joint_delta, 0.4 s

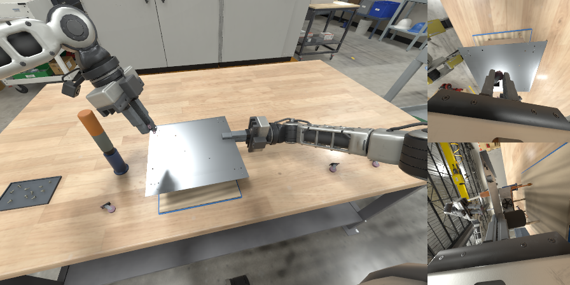R joints 58 50 -88 73 2 60 -32, 484 -134 122, 12 99 -1, 0 -1 -100, 1. L joints 92 32 -84 87 107 -85 -55, 470 75 220, -12 -32 -94, 94 -34 0, 18. Torso joints 381. Base. Head -12 46. Camera 119 -17 495, 68 -15 -72, -21 -98 0

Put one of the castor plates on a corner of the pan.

R500500496502493493503499 L500500500501500500500491 B500500500
